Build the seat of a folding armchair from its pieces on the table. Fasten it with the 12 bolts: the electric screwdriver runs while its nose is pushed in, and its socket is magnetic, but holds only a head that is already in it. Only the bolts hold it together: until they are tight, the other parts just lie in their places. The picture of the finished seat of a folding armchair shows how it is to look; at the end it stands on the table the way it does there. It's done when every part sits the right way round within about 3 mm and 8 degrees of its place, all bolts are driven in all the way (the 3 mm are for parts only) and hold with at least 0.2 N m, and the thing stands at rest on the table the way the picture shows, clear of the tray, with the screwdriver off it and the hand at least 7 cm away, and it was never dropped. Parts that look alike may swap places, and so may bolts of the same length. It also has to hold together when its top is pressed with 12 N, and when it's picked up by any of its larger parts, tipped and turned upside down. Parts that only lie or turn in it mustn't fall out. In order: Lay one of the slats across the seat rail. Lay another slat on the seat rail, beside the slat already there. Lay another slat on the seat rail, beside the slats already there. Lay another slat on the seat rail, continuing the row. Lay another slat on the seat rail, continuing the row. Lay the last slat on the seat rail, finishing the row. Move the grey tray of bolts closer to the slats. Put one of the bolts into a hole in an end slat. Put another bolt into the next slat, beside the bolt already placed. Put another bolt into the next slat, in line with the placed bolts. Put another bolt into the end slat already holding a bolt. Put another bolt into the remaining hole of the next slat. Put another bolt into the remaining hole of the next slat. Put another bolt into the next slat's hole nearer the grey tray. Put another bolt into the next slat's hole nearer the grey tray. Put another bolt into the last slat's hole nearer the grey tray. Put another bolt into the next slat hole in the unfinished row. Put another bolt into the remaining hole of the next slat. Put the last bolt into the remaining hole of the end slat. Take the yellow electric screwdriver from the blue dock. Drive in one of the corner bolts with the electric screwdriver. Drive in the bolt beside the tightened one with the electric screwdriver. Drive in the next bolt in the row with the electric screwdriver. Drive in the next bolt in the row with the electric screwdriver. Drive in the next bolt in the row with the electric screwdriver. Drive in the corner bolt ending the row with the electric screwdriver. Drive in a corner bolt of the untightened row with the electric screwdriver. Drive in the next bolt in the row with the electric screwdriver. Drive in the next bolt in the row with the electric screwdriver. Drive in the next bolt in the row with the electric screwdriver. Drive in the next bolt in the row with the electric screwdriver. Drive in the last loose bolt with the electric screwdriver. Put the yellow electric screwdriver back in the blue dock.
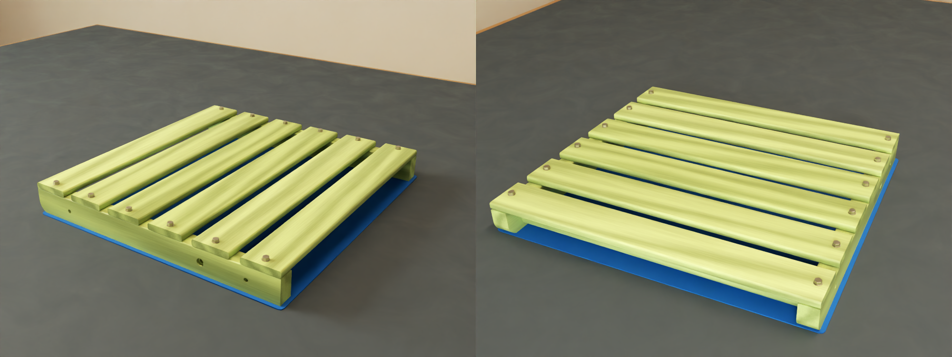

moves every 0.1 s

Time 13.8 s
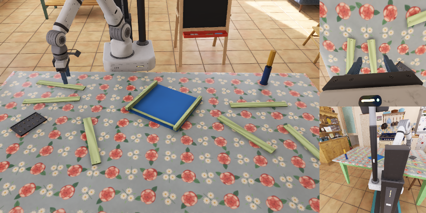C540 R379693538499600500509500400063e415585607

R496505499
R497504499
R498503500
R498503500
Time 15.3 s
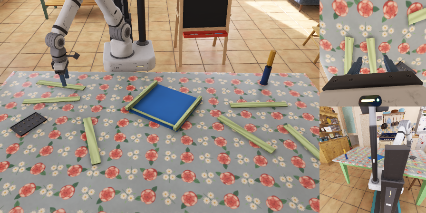C540 R377696537499600500509500400063e414586606

R497506501
R494514503501500500494
R492524504
R491532503500500500489
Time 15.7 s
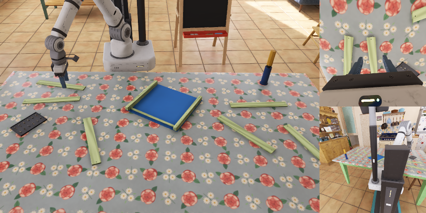C540 R375701538499600501509501400057e412588604

R493539502
R495542502
R498539502
R498533501
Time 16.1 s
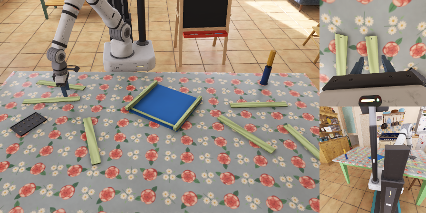C540 R373717539500600500509500400052e406594596

R499524500
R500516500
hold
R500502500
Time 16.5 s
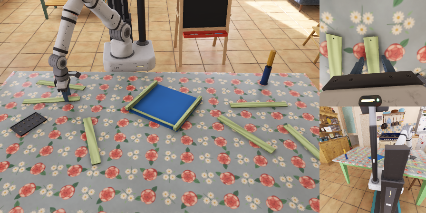C540 R373725539499600500509500400052e404597593

hold
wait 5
R500500500
R499503500500501500500
R499505500
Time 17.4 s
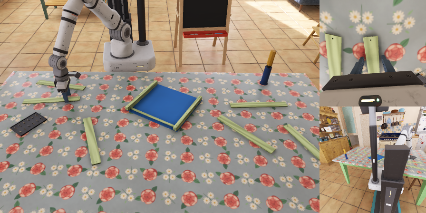C540 R372726539499600500508500400052e404598593

R499505500
R500504500
R500503500
R500503500
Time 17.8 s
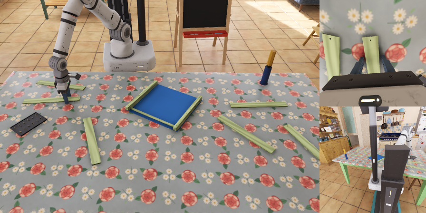C540 R372727539499600500508500400052e403599592

R500502500
R500500500
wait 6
R501499500
R501498500500500500472
hold
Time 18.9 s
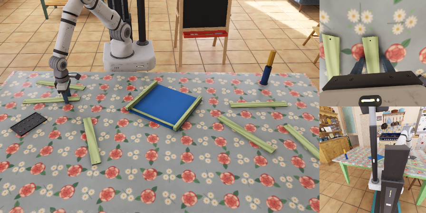C540 R372727539499600500508500400049e404598592

hold
hold
hold
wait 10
R500494500
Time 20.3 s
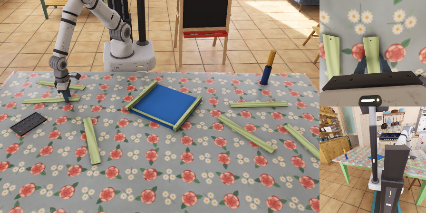C540 R372727539499600500508500400039e404598592

R502486500500499500500
R512477497500492500500
R526473494500483500500
R538475492500475500500
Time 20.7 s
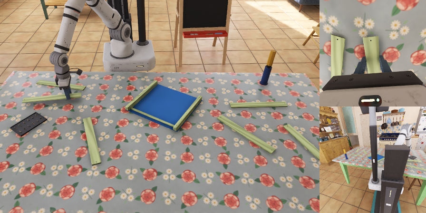C540 R377719538500600500519500402039e408594595

R544481492500471500500
R546486492501470500500
R546489492501469500500
R544491492500469499500
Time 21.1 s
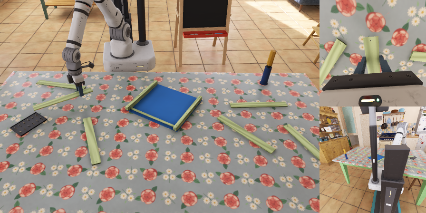C540 R395713535499600501557501418039e419590597

R541492493500469499500
R540494493500469499500
R540494493500469500500
R540496494500469500500
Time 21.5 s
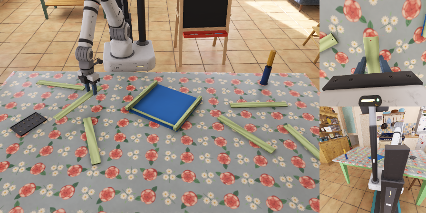C540 R412710532499600501587501450039e426588598

R540496494500469500500
R540497494500469499500
R540496493500469499500
R540498493500469500500
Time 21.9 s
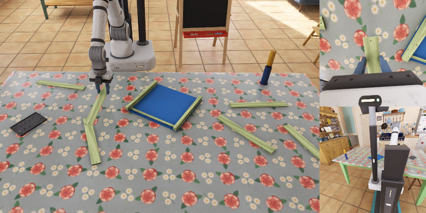C540 R428709530499600501600501492039e434587598

R540499492500469500500
R541500493500469500500
R542500493500469499500
R544500493500469499500
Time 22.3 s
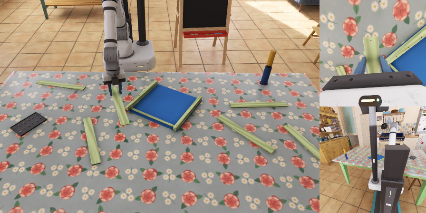C540 R445708527499600501593501536039e441588596

R545501492500469500500
R546502491500470500500
R546504491500472500500
R540505492500477499500
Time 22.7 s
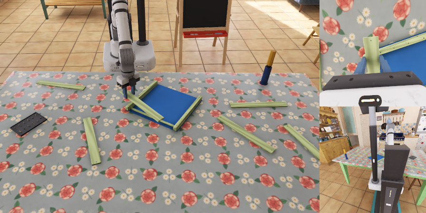C540 R463709524498600501570501571039e449591593

R531506494500482499500
R522507496499487499500
R516507497499490500500
R511507499500494500500
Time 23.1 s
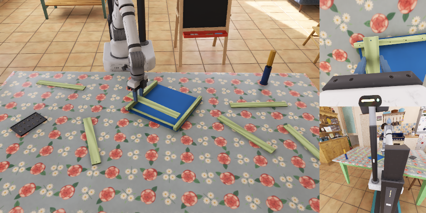C540 R474712522498600500554501584039e455594590

R507507499
R503506500
R501505500
R500503500499500499500
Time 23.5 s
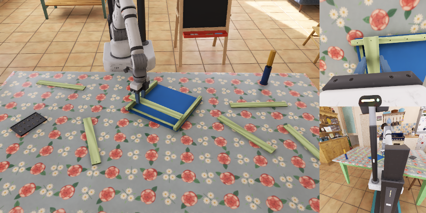C540 R476715522498600501552501585039e456596589

R499502500
R499502500
hold
R501501500
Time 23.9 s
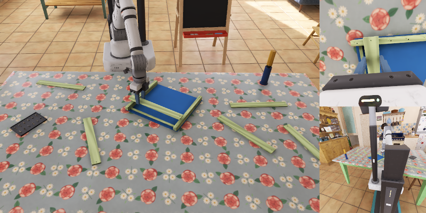C540 R476716522499600500552501586039e456596588

hold
hold
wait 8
R501501500
R504502501
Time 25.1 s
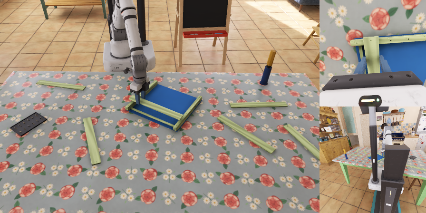C540 R476716522499600500552501585039e456596588

R506503501
R506503502
R504502501500501500500
hold
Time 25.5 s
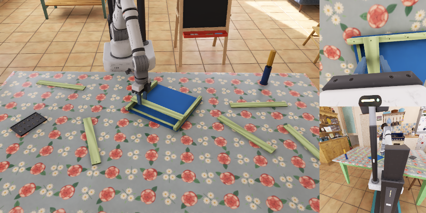C540 R478717522499600500552501585039e457597588

hold
hold
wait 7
R501502500
R501504500
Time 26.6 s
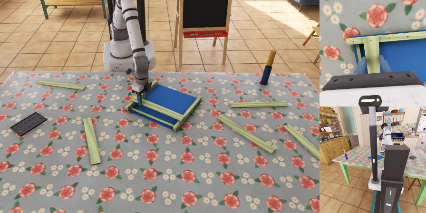C540 R478718522499600500553501585039e457597588

R500504500
R500502500
R500502500
R501502500
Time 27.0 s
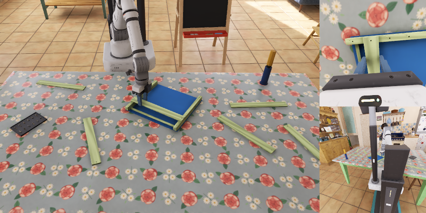C540 R478719522499600500553501585039e458597587

R500503500
R500502499
R500503499
R500500500500500500500
hold
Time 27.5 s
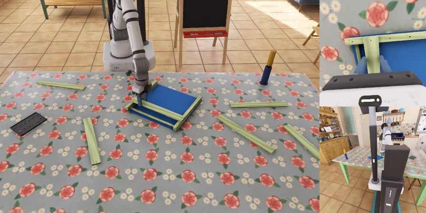C540 R478720522499600500553501585039e458598587

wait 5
R500500500
R499501500
R500501500500499500500
R500502501
R501502500
hold
R501502499
R500502499500501501500
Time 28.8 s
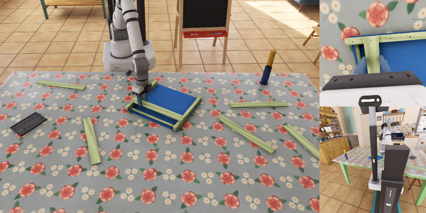C540 R478720522499600500552501585039e458598587

hold
R500502500
R500502500500500500500
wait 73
R500502500500500500515
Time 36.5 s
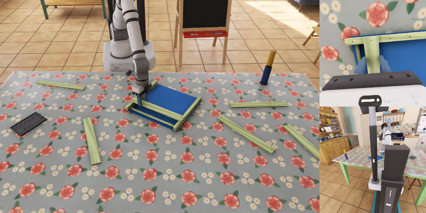C540 R478720522499600500552501585039e458598586

hold
hold
R503500498500500500496
R507498495
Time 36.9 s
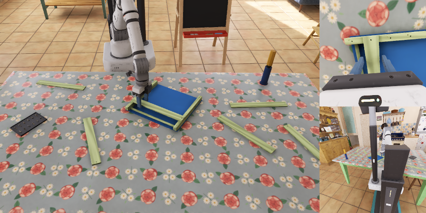C540 R479720521499600500552500585050e458598586

R511497493
R513496492
R512495493
R510493493
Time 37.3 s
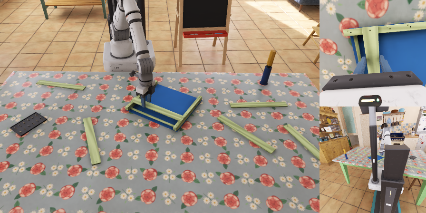C540 R484719518499600500553501585041e460600585

R505487495
R498479496500502500500
R485475493500505500504
R470475489500508500506
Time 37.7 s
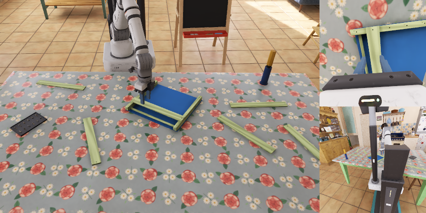C540 R481710516499600500556501583044e459598587

R460478484500511500500
R455481483500512500508
R453484482500513500500
R451484482500513500507
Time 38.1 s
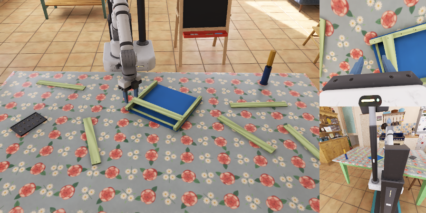C540 R465704510499600500568500573055e450596587

R451485482500513500500
R451487482500514500500
R451489482500514500500
R451491481499514501500
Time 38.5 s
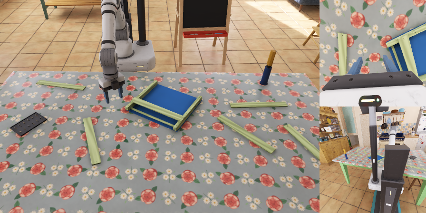C540 R443698501500600501582500557062e441597584

R451492481499513501500
R451493481500512500505
R455494483500511500500
R461495485500509500500
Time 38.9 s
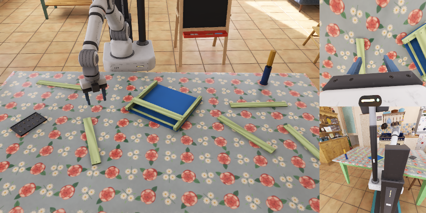C540 R424695493499600500590500543067e432601580

R470496488500507501500
R475498491500505501497
R482500494500504500500
R486501496
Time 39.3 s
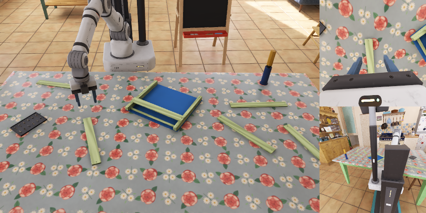C540 R415694490500600501593500536064e427605577

R490501497
R493502498
R495502498
R497503499
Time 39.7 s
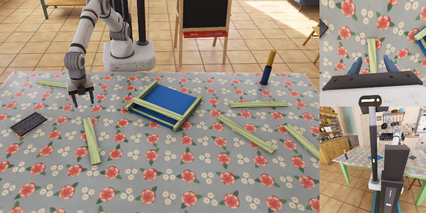C540 R412695489499600501593500536064e426607575

hold
R499502500
hold
hold
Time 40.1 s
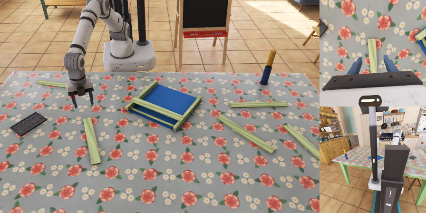C540 R412696489499600501593500536064e425607575

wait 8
R501503499500500500503
R502508496
R502518492500501500492
R502528490
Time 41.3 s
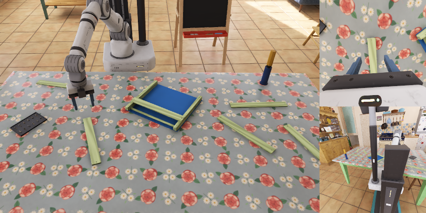C540 R412698488499600500593500536067e426609573

R501537491499501500487
R501540493499501500500
R501539495
R501537498500501500500
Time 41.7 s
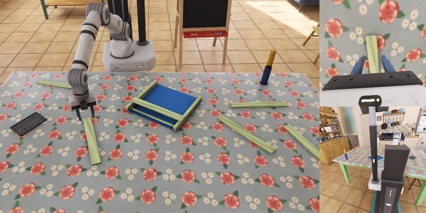C540 R413713484499600500594501535052e425617567

R500530500
R499522501
R499512500
R500505500
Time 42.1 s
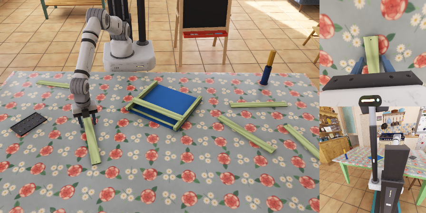C540 R413725484499600500594500534052e425621565

hold
hold
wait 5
R500502501
R499505501
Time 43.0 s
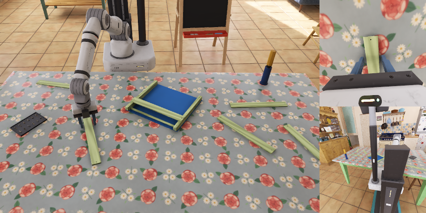C540 R413725484499600500594501534052e425621564

R499506501
R499504500
R500502500
R500502500
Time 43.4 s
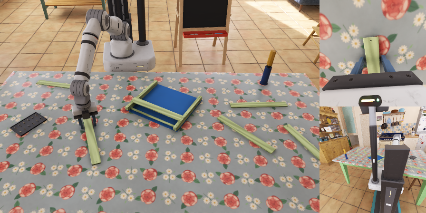C540 R413727484499600500594501534052e425622564

R501503500
R501503500
R500500500
hold
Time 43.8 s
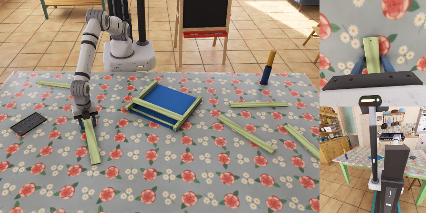C540 R413727484500600500594500534052e425623564

hold
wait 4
R501499500
R500498500500500501472
hold
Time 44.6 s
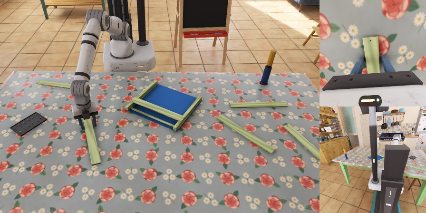C540 R413727484499600500594501534052e425622564

R500499500
hold
hold
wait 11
R500499500
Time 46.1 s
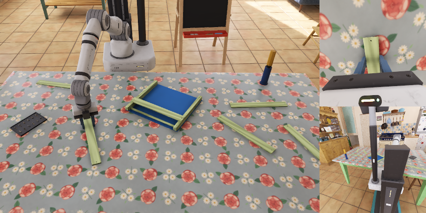C540 R413727484499600500594501534039e425622564

R501492500
R505484500500503500500
R517475501500511500500
R530472502500521500500
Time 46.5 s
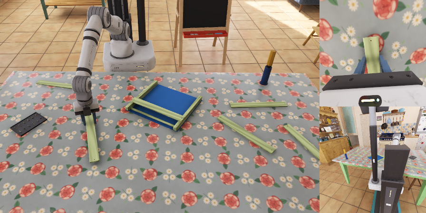C540 R417720484499600500597501524039e426619566

R540475501500528500500
R544482501500531499500
R545488500500532499500
R544490501500532499500
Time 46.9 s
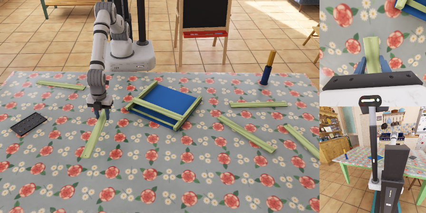C540 R432713485499600500599501487039e435615568

R543492501500532500500
R542493501500533500500
R541494501500533500500
R540494501500532499500
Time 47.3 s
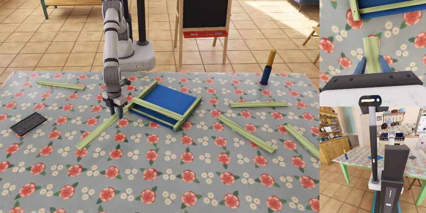C540 R452710485499600500580501439039e443613569

R540496500500532499500
R540497500500532500500
R540498501500533500500
R540497502499533500500
